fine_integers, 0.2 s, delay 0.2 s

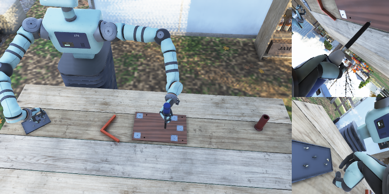R 518 -131 820, 4 22 -97, -98 21 1, 4, tips 15 27 90, 15 52 92, 5 36 62. L 574 595 957, 91 41 -8, -40 91 12, 0, tips 31 -55 85, 16 -29 60, 4 -28 60. Base. Camera 1201 517 1905, -63 -5 -77, -7 100 0
51802,-13095,81995,-18618,23020,2212,428,1455,2699,9024,1514,5155,9190,537,3619,6243,57353,59463,95662,-2480,16467,4120,0,3057,-5493,8543,1639,-2940,6019,428,-2825,5980,0,0,0

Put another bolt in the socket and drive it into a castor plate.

53375,-18337,79072,-20126,23980,156,388,1456,2701,9104,1511,5160,9185,536,3621,6254,57891,62946,92807,-2617,16508,4225,0,2759,-6293,8043,1752,-3633,4319,389,-3728,4687,2,-2,0
